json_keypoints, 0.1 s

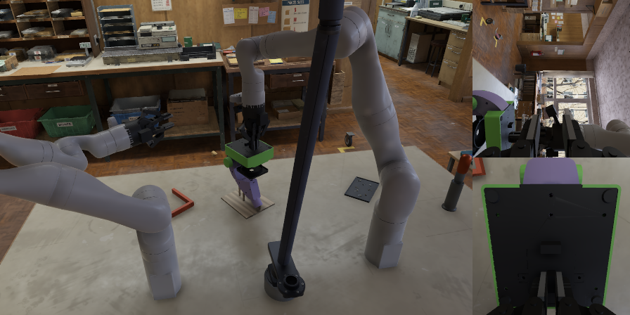R 377 7 274, -1 -1 -100, 48 -88 0, 7. L 399 292 369, 58 -82 1, 1 1 100, 23. Camera -644 199 813, 86 -11 -50, -14 -99 -3
{"right": {"points": [378.2, 8.1, 393.8, 370.3, 19.1, 273.8, 383.2, -4.3, 273.8]}, "left": {"points": [329.6, 390.6, 368.0, 398.7, 292.7, 390.2, 398.4, 292.2, 347.0]}}

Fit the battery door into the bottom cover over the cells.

{"right": {"points": [378.6, 8.4, 390.9, 372.0, 16.2, 271.0, 381.7, -1.4, 271.0]}, "left": {"points": [329.6, 390.7, 368.0, 398.8, 292.8, 390.2, 398.4, 292.3, 347.0]}}
